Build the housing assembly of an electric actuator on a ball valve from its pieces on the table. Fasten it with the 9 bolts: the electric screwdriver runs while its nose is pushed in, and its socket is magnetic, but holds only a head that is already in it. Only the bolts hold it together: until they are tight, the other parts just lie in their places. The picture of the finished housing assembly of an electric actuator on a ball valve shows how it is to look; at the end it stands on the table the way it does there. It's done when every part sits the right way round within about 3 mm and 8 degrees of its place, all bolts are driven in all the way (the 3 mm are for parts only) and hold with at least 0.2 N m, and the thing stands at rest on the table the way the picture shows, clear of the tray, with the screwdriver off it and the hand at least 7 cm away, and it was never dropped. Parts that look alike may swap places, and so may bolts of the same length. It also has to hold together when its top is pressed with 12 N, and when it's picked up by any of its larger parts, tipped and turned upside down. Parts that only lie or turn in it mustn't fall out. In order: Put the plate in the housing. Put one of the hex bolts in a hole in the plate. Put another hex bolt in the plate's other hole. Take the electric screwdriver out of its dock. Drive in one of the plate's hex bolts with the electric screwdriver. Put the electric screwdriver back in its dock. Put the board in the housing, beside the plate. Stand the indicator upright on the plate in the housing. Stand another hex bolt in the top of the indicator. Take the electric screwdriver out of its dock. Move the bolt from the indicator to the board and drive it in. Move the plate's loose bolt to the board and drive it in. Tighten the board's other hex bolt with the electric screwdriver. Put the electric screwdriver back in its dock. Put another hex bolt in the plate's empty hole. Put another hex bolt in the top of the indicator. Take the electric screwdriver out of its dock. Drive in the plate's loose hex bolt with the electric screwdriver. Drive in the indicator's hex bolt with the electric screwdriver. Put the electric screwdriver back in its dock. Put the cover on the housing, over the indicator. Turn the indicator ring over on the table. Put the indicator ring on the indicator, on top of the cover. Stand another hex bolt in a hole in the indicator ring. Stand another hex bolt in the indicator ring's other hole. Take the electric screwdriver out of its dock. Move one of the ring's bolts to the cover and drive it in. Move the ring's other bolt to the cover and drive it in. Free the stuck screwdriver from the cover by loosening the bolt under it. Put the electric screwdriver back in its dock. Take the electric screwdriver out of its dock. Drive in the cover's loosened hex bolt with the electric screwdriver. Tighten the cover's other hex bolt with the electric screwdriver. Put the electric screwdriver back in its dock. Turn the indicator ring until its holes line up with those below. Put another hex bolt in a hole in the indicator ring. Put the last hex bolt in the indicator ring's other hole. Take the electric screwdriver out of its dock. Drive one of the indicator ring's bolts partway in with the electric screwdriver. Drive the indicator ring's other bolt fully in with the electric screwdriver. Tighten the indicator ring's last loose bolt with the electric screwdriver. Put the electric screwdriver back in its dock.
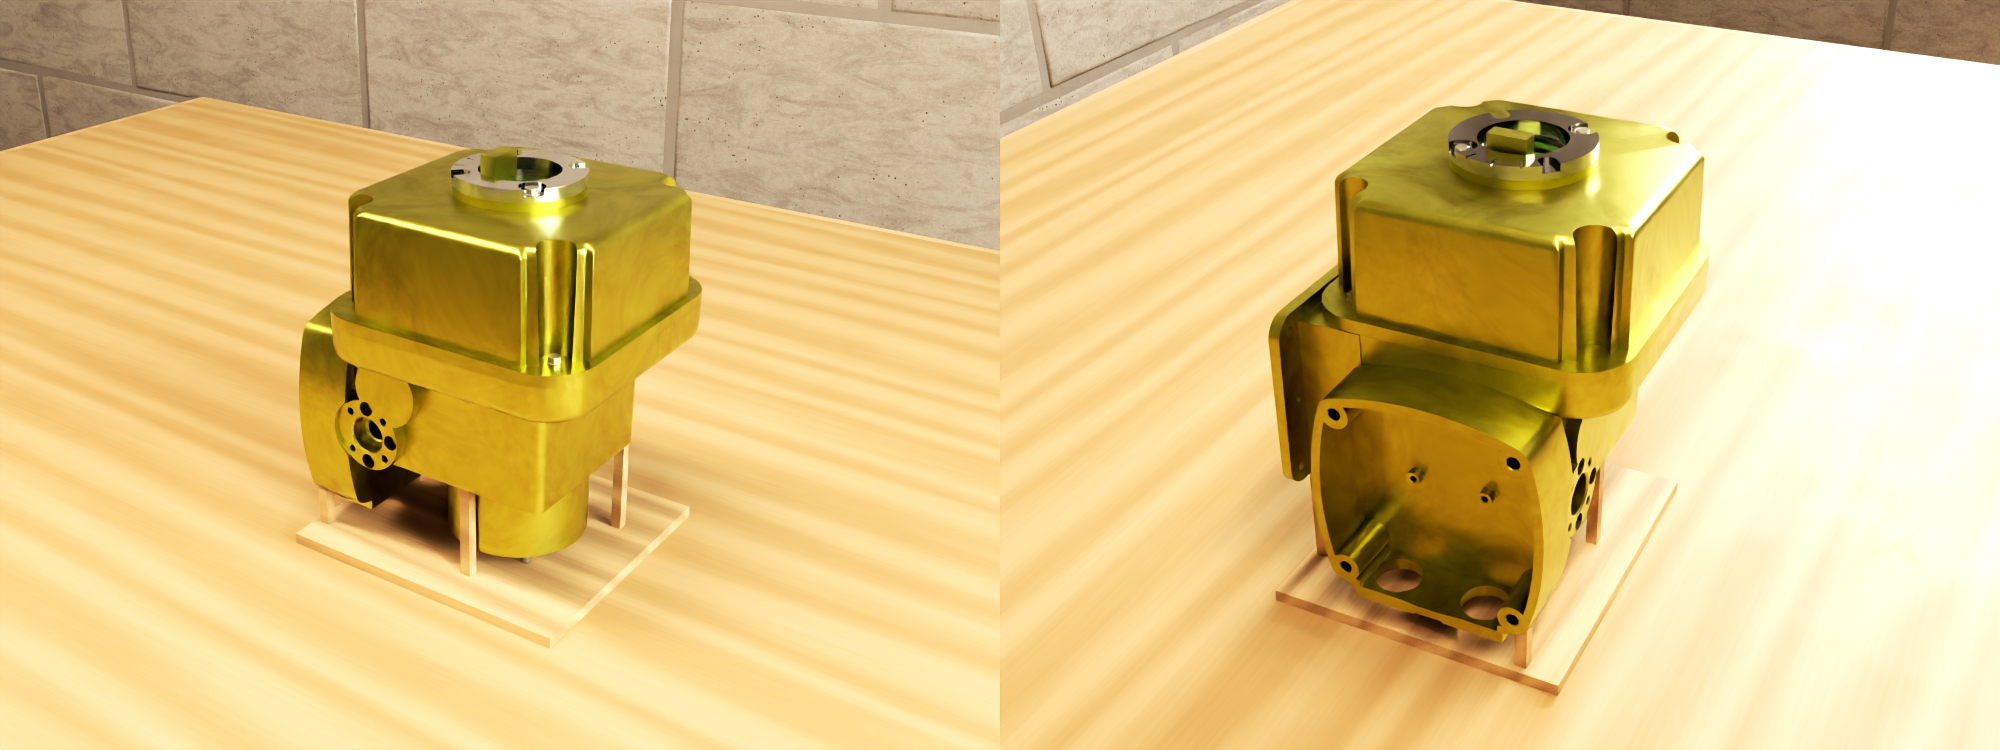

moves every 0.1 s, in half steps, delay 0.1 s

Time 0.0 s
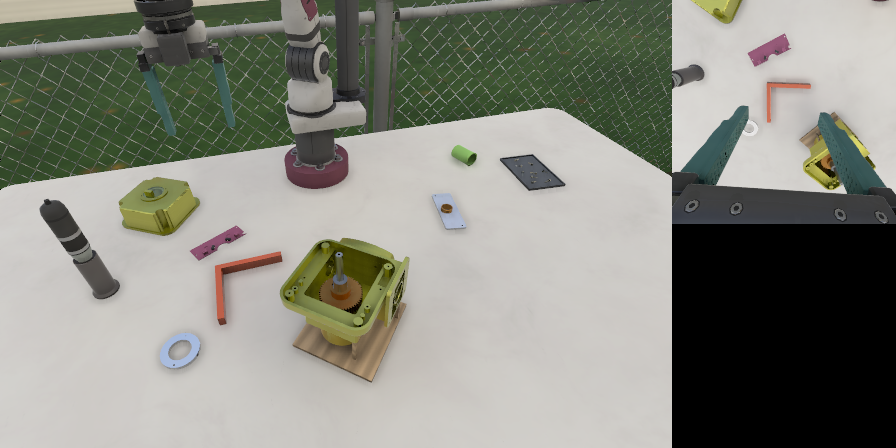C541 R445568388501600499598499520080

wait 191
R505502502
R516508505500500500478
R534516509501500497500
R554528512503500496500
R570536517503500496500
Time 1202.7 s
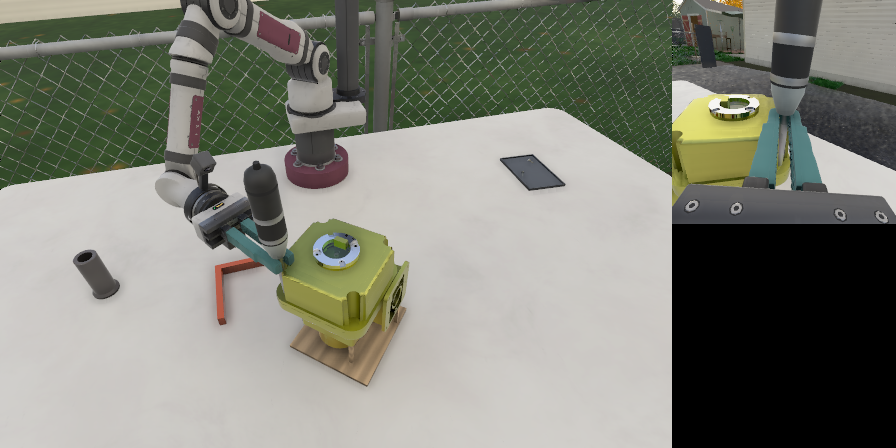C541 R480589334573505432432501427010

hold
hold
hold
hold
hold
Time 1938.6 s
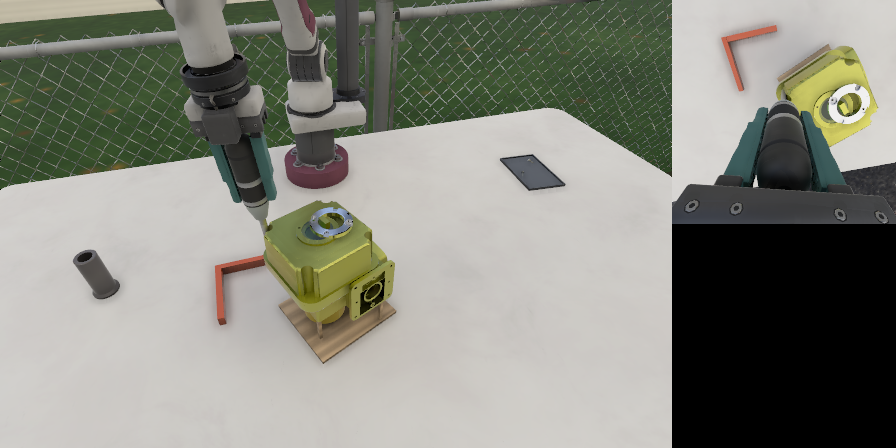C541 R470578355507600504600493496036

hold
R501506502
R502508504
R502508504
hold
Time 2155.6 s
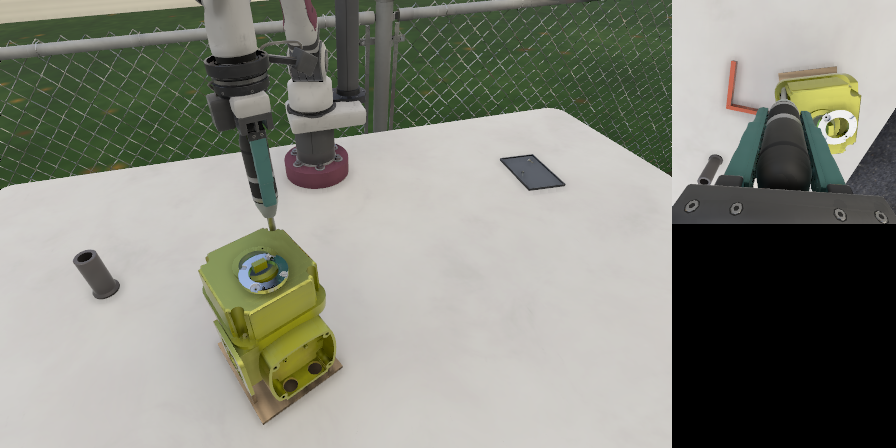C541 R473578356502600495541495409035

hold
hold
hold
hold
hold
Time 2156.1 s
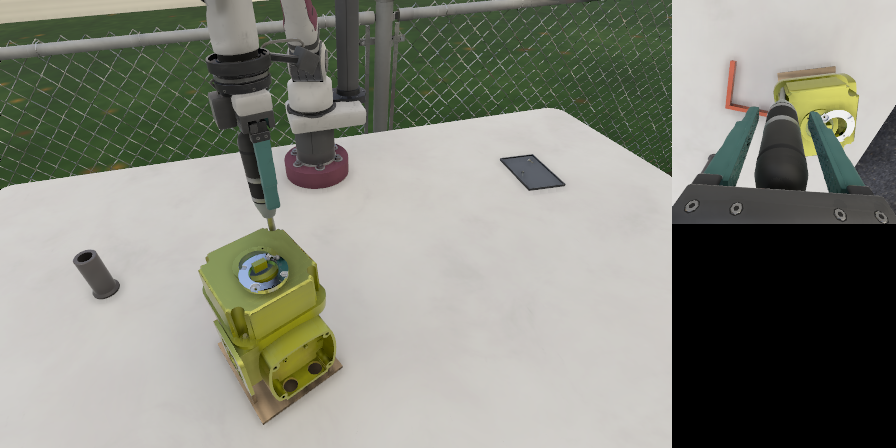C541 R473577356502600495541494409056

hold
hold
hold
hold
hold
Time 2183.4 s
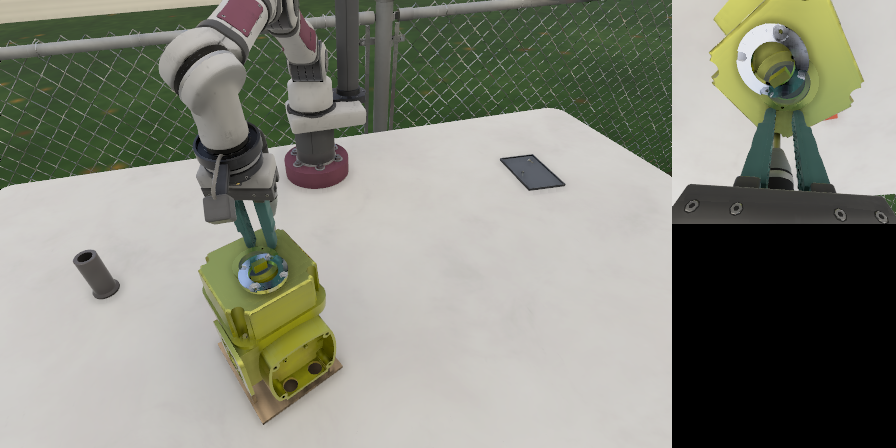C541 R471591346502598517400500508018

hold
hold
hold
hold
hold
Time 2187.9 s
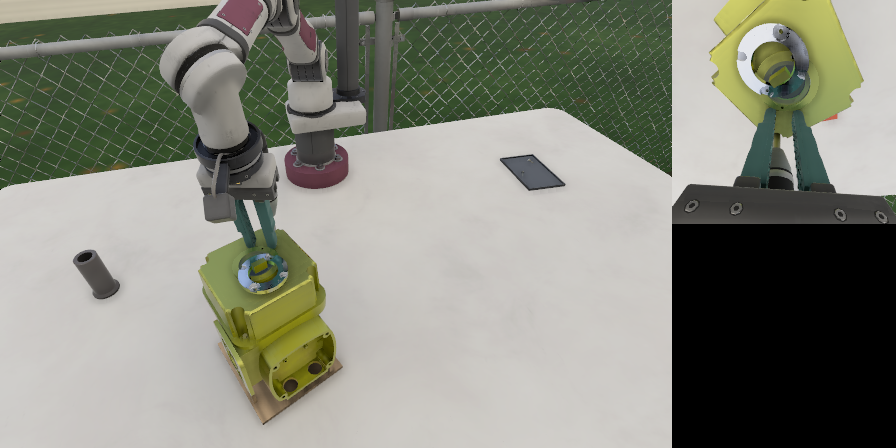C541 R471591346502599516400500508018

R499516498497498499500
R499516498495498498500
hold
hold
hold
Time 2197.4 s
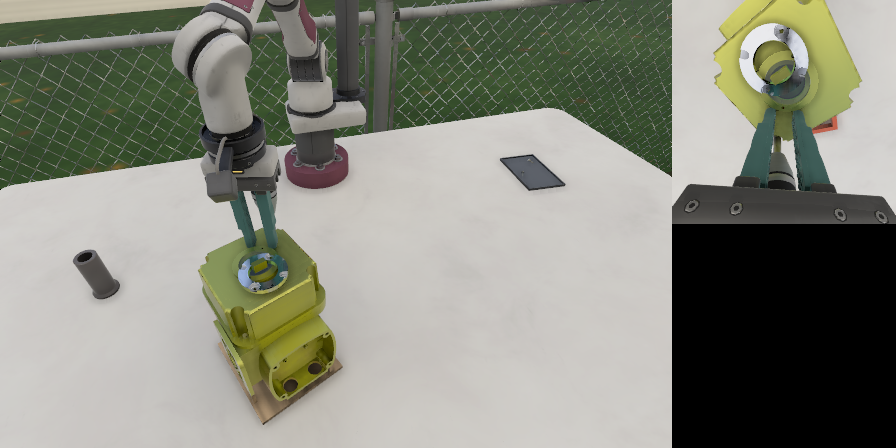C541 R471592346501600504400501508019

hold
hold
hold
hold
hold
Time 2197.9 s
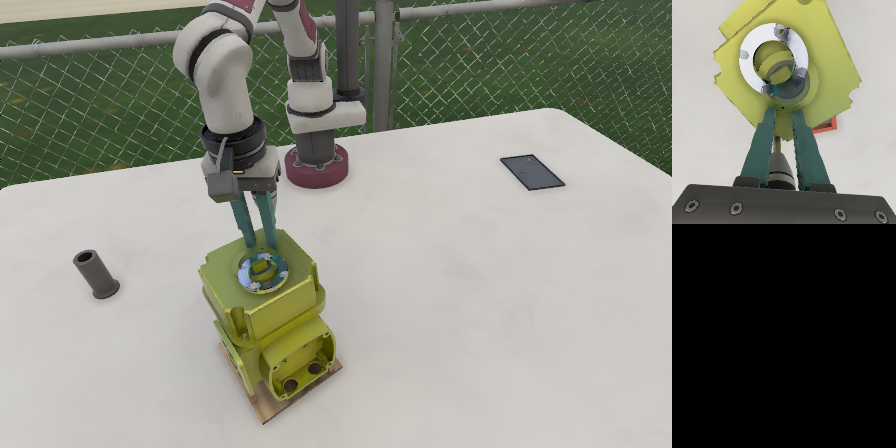C541 R471592346501600504400500507019

hold
hold
hold
hold
hold
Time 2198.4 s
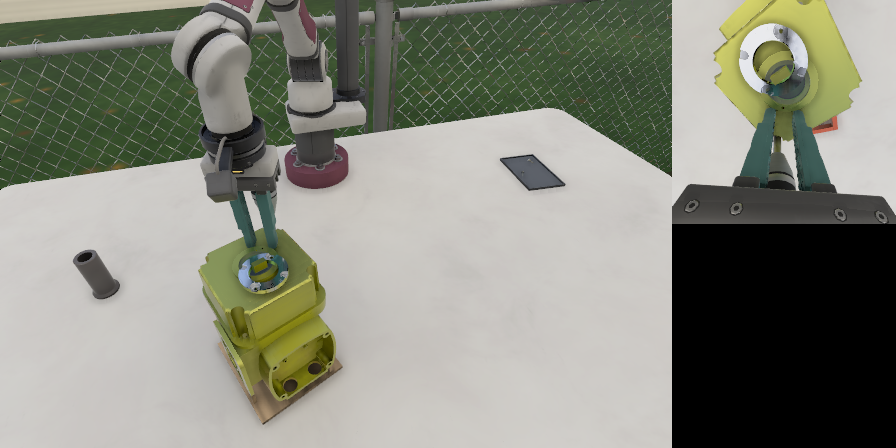C541 R471592346502600504400501508019

hold
hold
hold
hold
hold
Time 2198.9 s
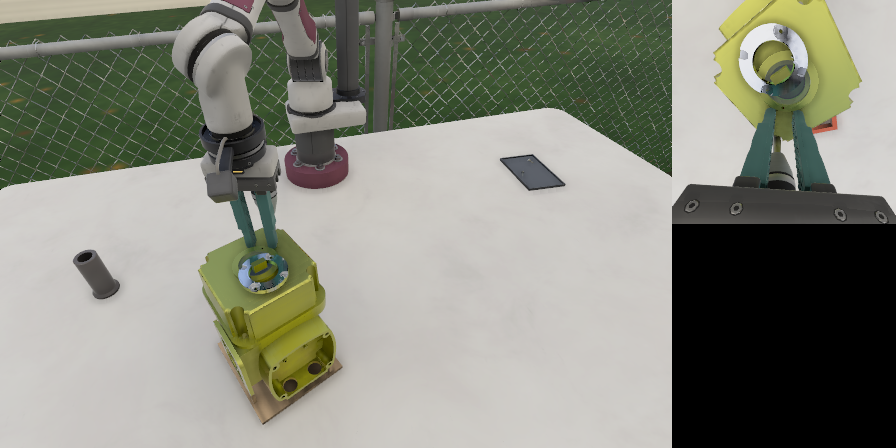C541 R471592346501600504400501508019

hold
hold
hold
hold
hold
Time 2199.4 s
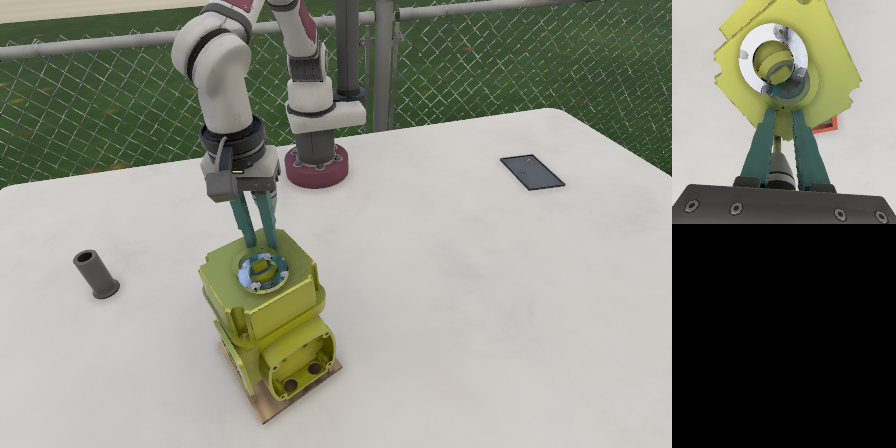C541 R471592346502600504400501508019

hold
hold
hold
hold
R498516492486500503500
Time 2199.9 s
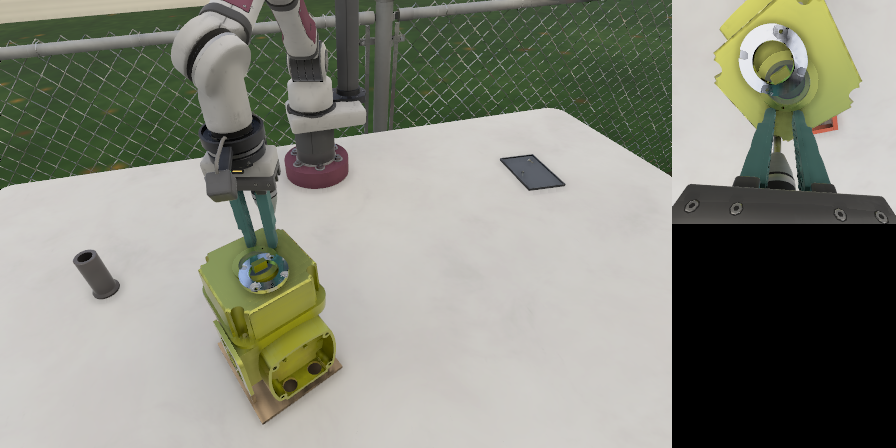C541 R471591346501600504400501508019

R498516492485500501500
R499514489483500502500
R499514489483500502500
R499514489483500502500
R499514489482500501500
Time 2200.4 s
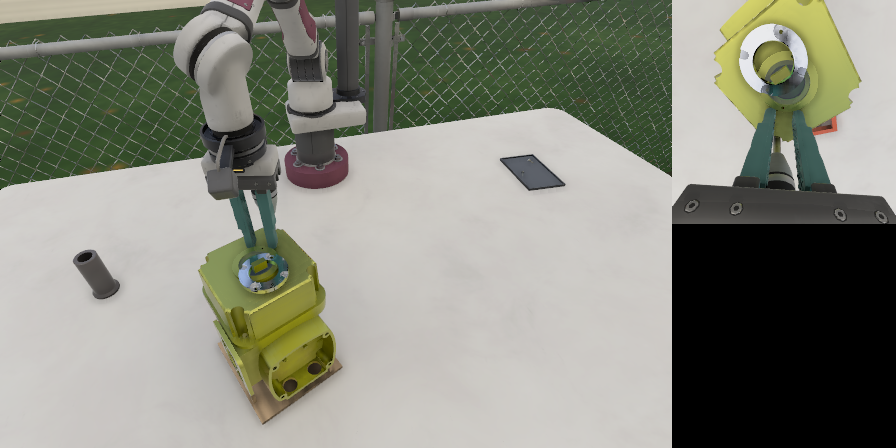C541 R471592346501600502400500507019

R499514489482502501500
R500500500500500500503
hold
hold
R499504494488500502497
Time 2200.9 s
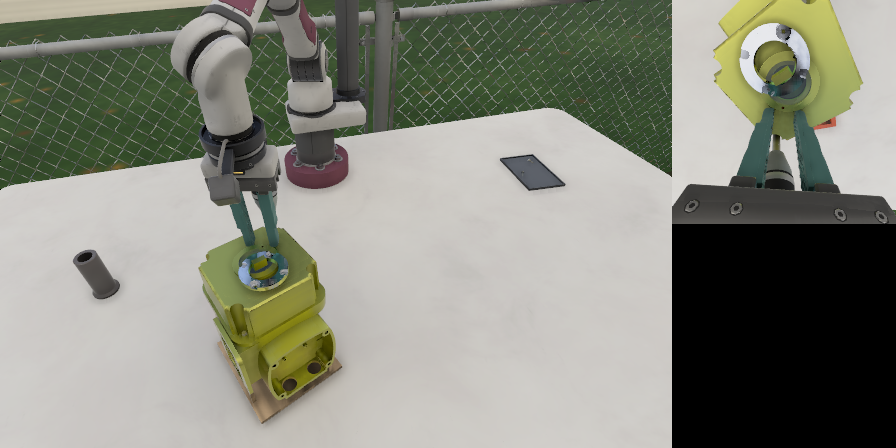C541 R471591347501600507400501506022

hold
hold
R498502496491500500500
hold
hold
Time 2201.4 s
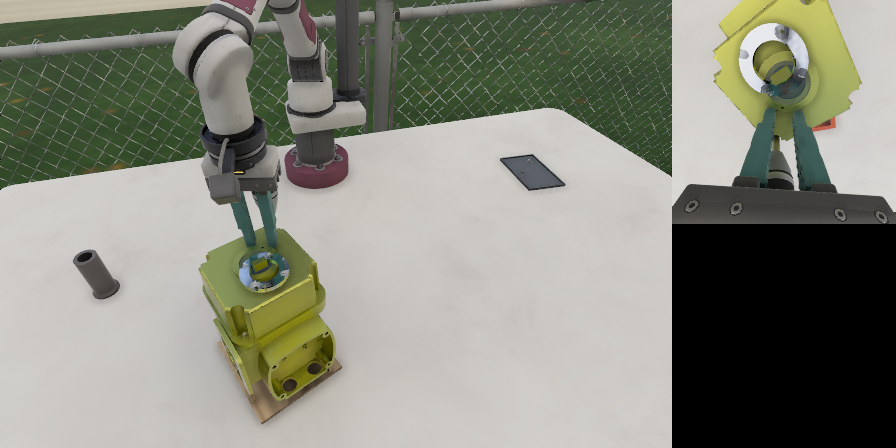C541 R471591347501600506400500506020

hold
hold
hold
hold
hold
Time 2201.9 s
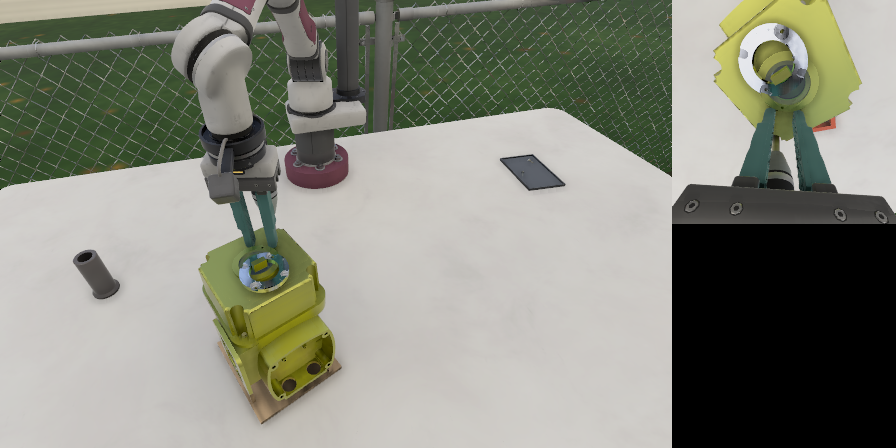C541 R471591347501600506400500506020

hold
hold
hold
hold
hold
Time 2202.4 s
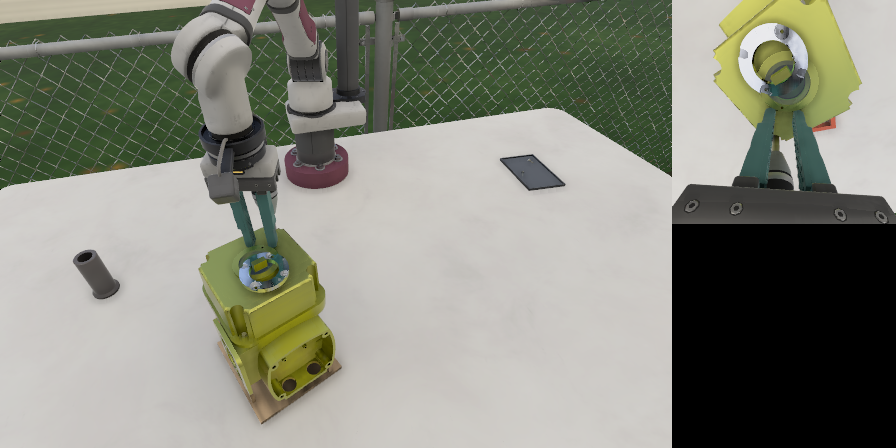C541 R471591347501600506400500506020

hold
hold
hold
hold
hold
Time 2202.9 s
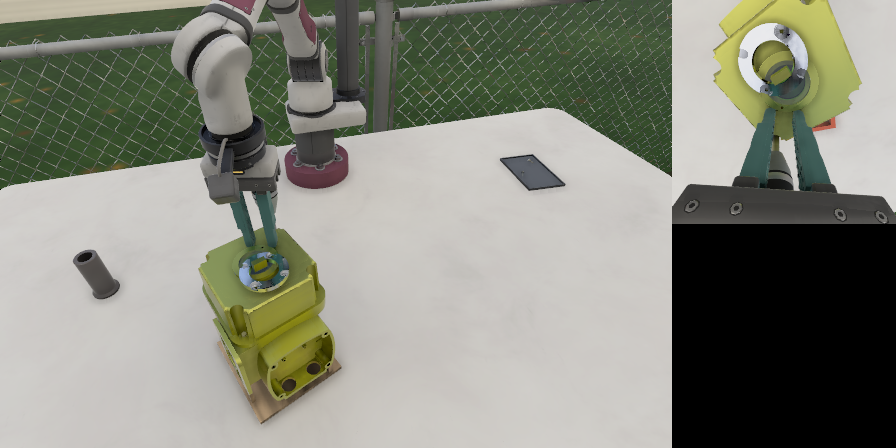C541 R471591347501600506400500506020

hold
hold
hold
hold
hold
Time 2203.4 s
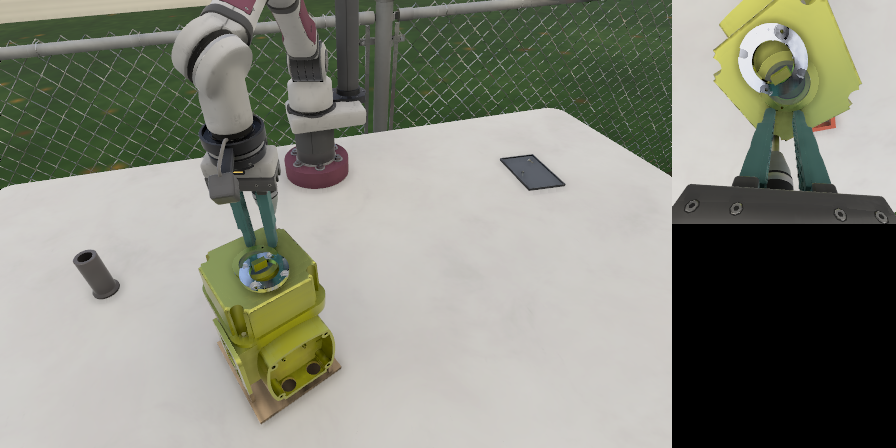C541 R471591347501600506400500506019

hold
hold
hold
hold
hold
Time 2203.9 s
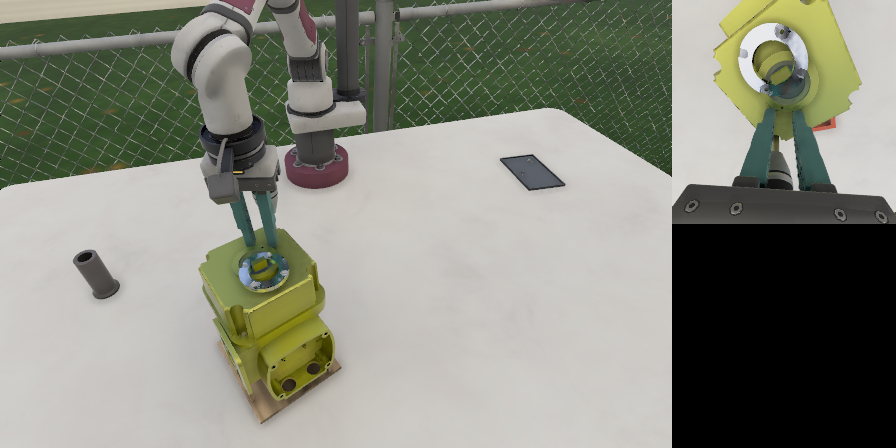C541 R471591347501600506400500506019

hold
hold
hold
hold
hold
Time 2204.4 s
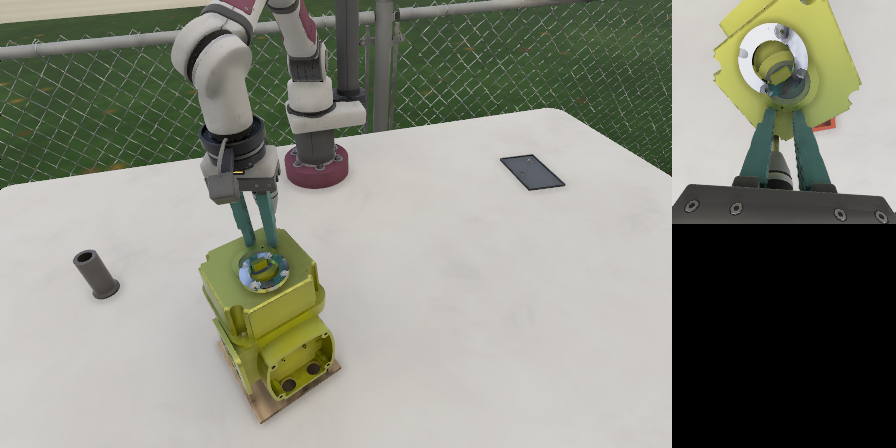C541 R471591347501600506400500506019

hold
hold
hold
hold
hold
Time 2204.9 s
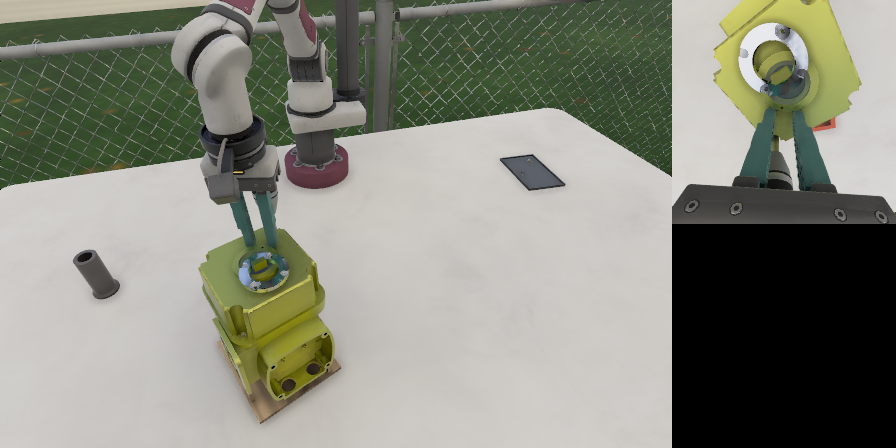C541 R471591347501600506400500506020

hold
hold
hold
hold
hold
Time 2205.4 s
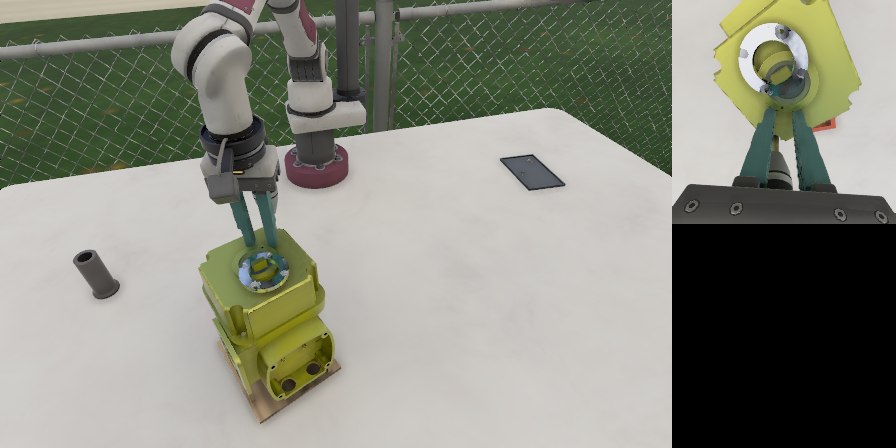C541 R471591347501600506400501506019

hold
hold
hold
hold
hold
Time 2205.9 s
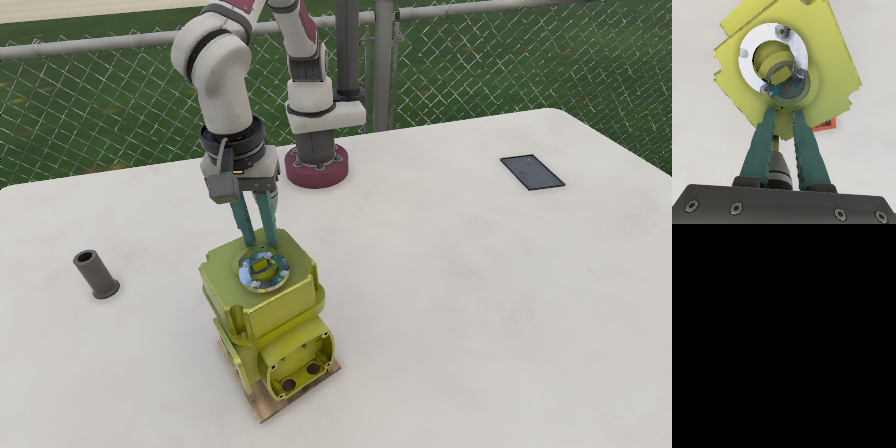C541 R471591347501600506400500506019

hold
hold
hold
hold
hold
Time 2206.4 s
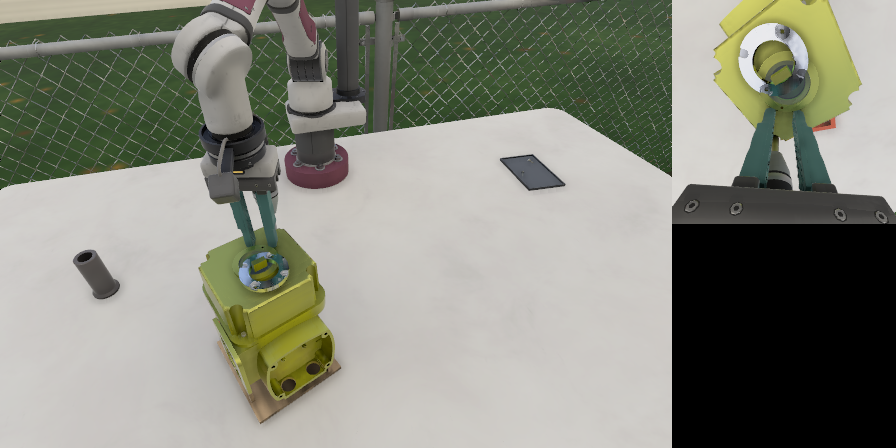C541 R471591347501600506400500506019

R500502496491500500503
hold
R500502496494500501500
R500502496496500502496
R499502498498500501500
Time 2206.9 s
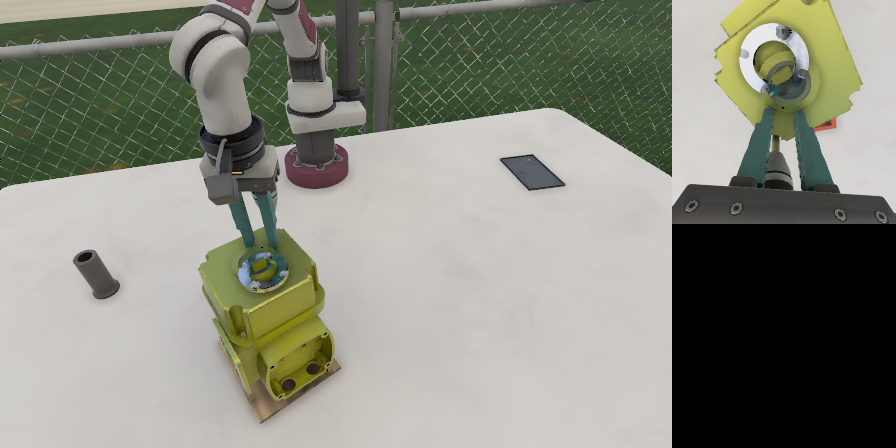C541 R471591347501600507400501506023

R499500498498500501500
R499500498498500501506
R502500499500500500500
R502498499500500500500
R502498499501500502500
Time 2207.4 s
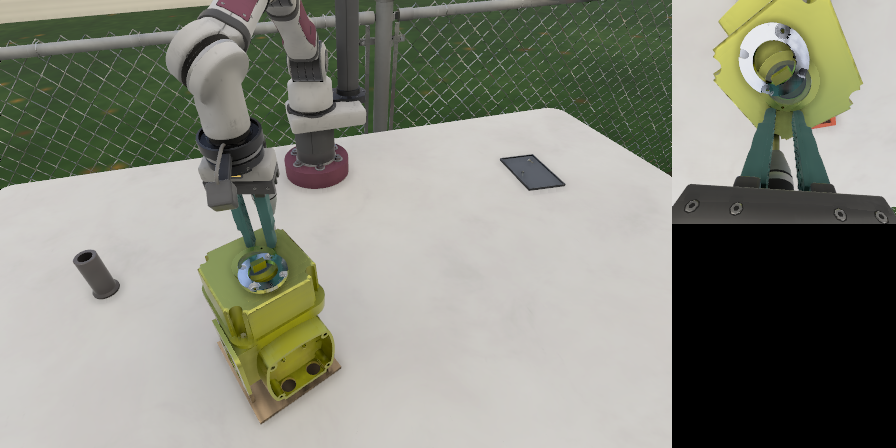C541 R471591347501599511400501506018

R499500498501500502500
R499498498502500499500
R499498498502500499500
R500498500502500499500
R500498500503500501500
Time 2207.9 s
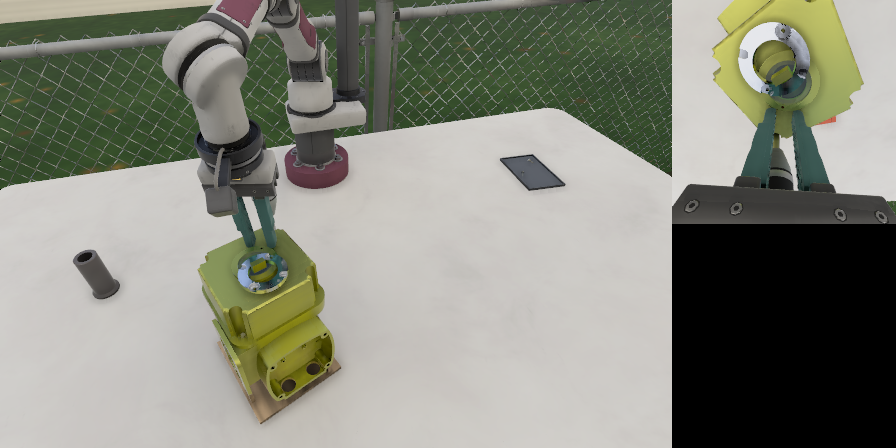C541 R471591347501599514400501506018

R499496498503500501500
R499494498
R500494500
R500492500
R501490497
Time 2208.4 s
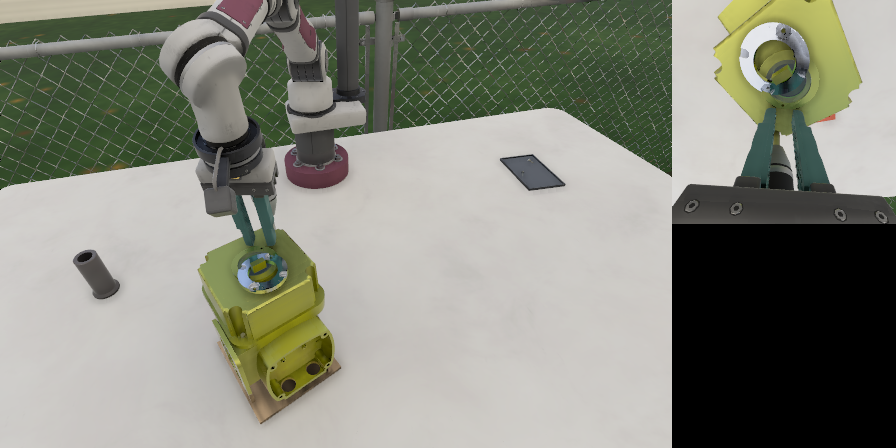C541 R471590347501599516400500506018

R500490496
R500492496
R500492496
R498494496
hold
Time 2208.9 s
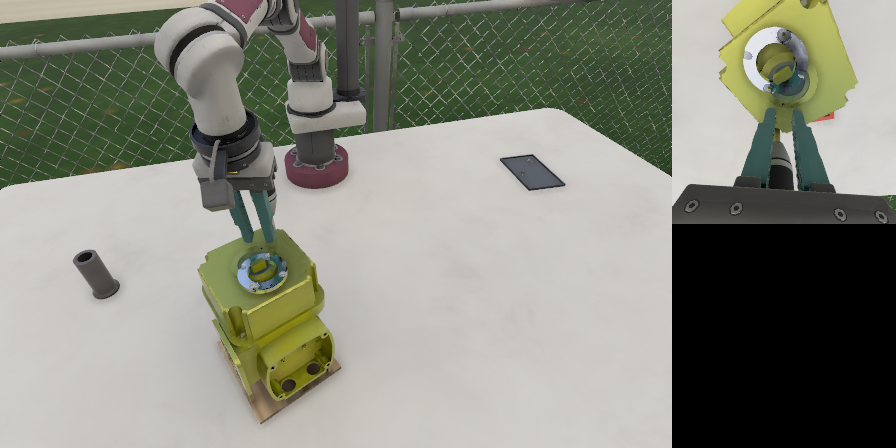C541 R471587346501599515400500506018

hold
hold
hold
hold
hold
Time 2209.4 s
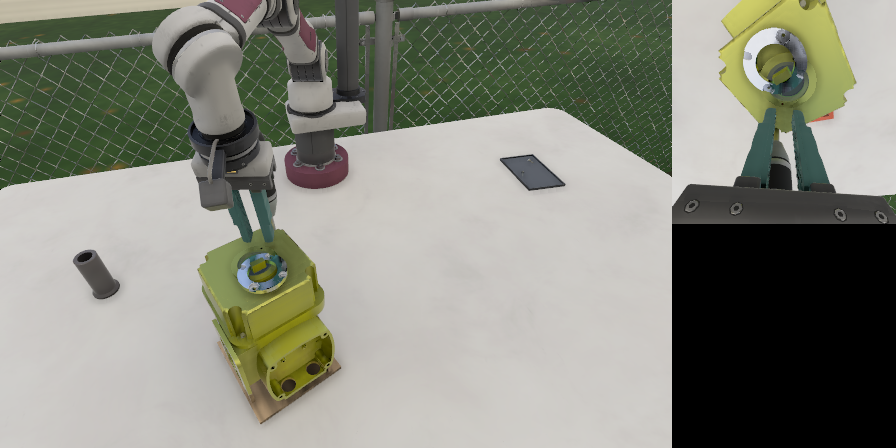C541 R471587346501599515400500506018

hold
hold
hold
hold
hold
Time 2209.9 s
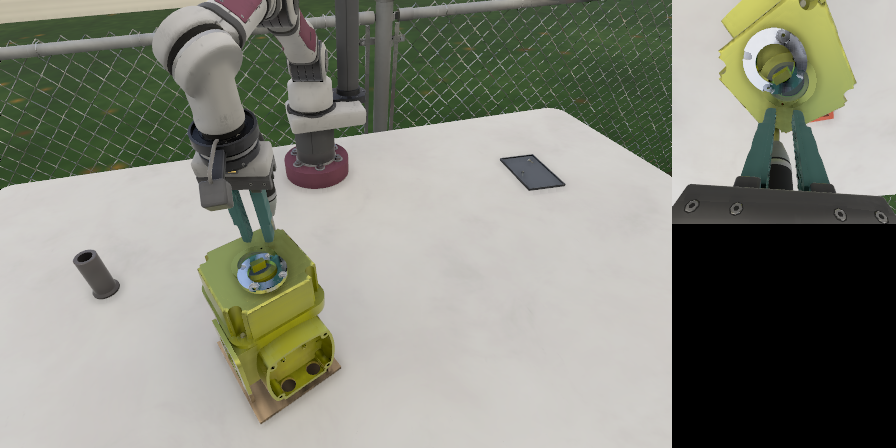C541 R471587346501599515400500506018

hold
hold
hold
hold
hold
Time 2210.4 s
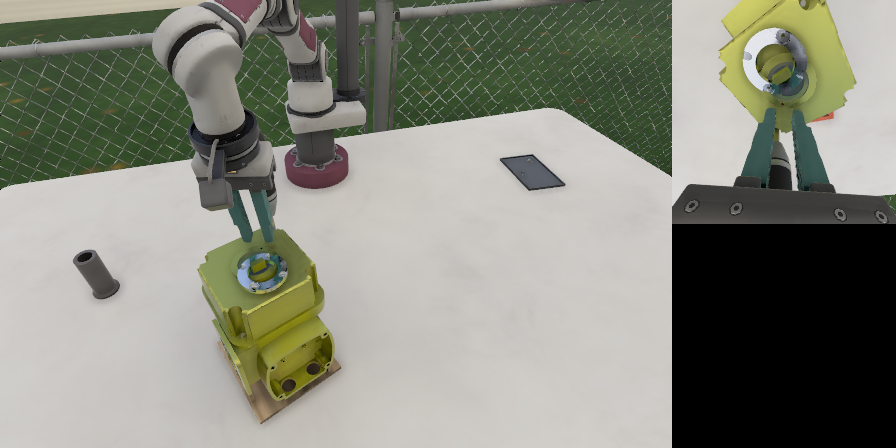C541 R471587346501599515400500506018

hold
hold
hold
hold
hold
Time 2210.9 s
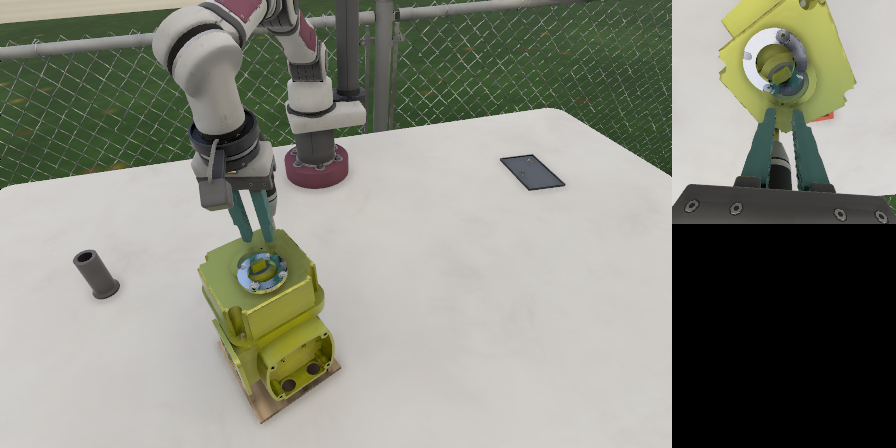C541 R471587346501599515400500506018

hold
hold
hold
hold
hold
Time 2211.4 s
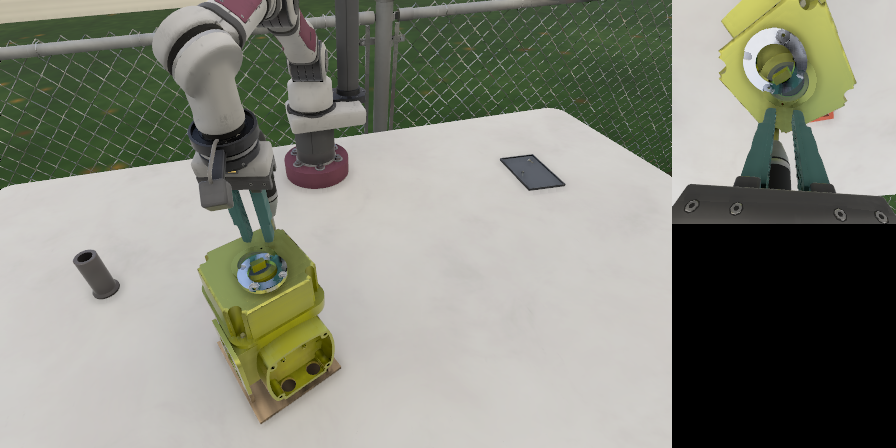C541 R471587346501599515400500506018

hold
hold
hold
hold
hold
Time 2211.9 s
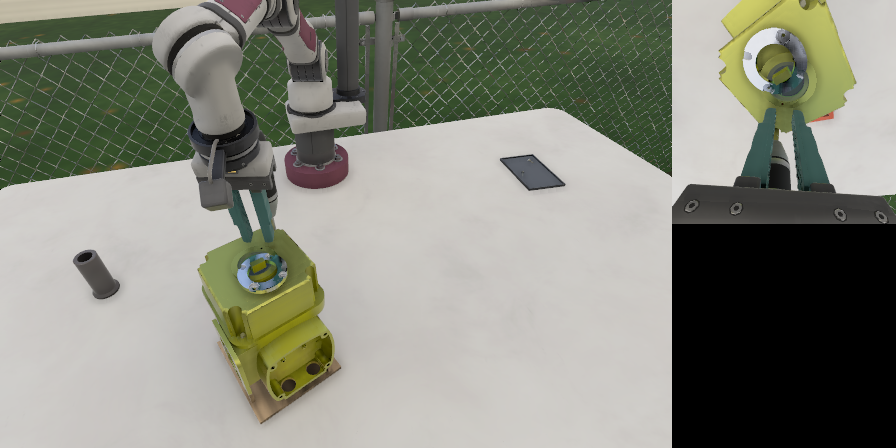C541 R471587346501599515400500506018

hold
hold
hold
hold
hold
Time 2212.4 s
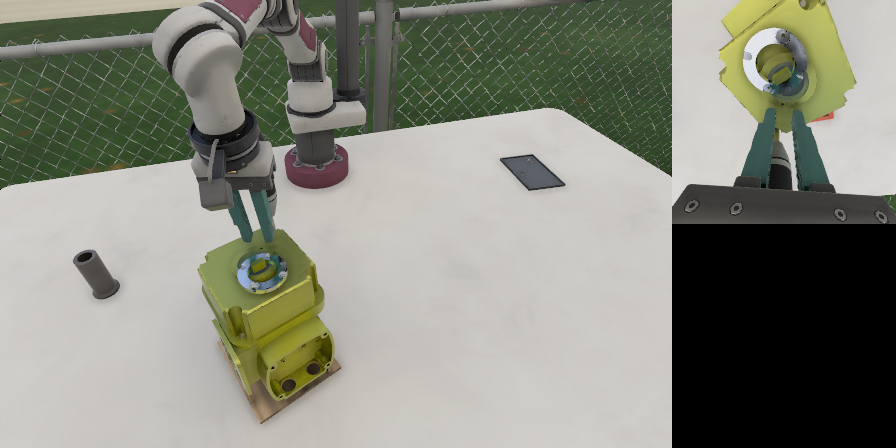C541 R471587346501599515400500506018

hold
hold
hold
hold
hold
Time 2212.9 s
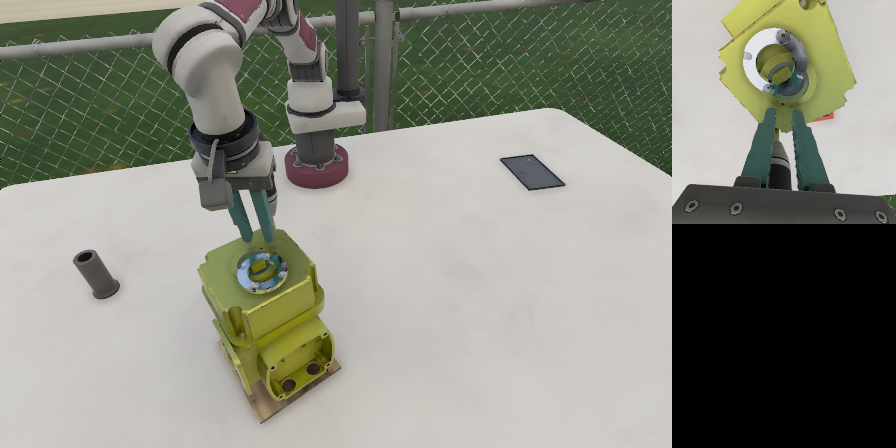C541 R471587346501599515400500506018

hold
hold
hold
hold
hold
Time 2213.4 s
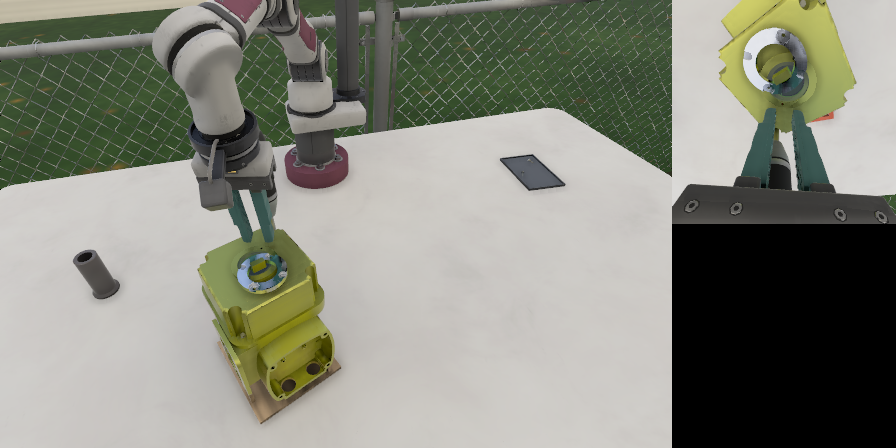C541 R471587346501599515400500506018

hold
hold
hold
hold
hold
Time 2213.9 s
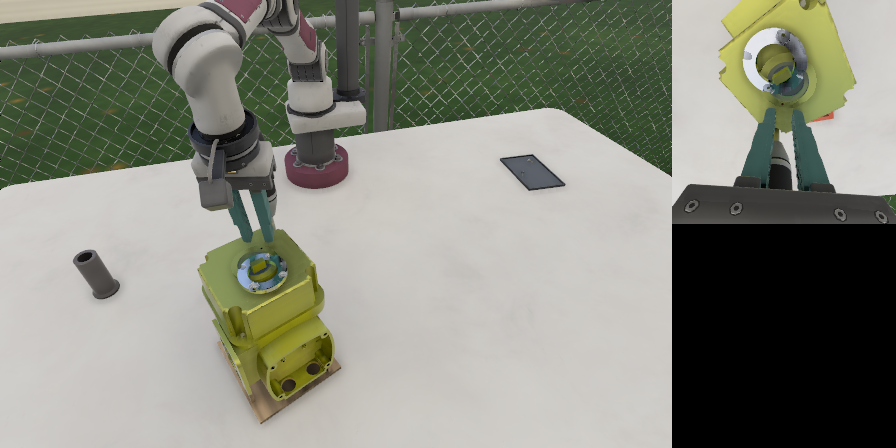C541 R471587346501599515400500506018

hold
hold
hold
hold
hold
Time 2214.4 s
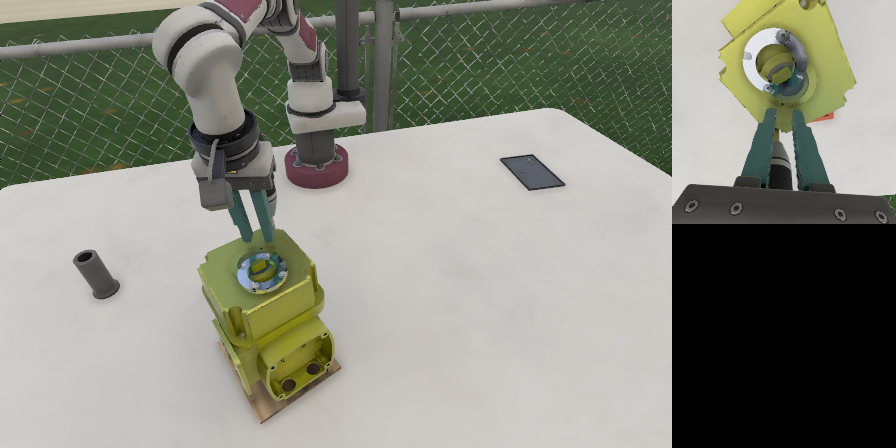C541 R471587346501599515400500506018

hold
hold
hold
hold
hold
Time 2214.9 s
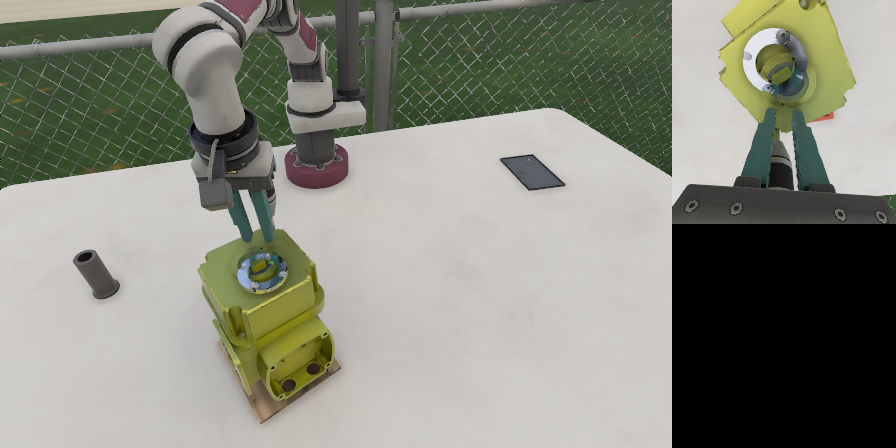C541 R471587346501599515400500506018

R502498499
R502494499499502498500
R501490497497502499500
R500486496496504500500
R501482493
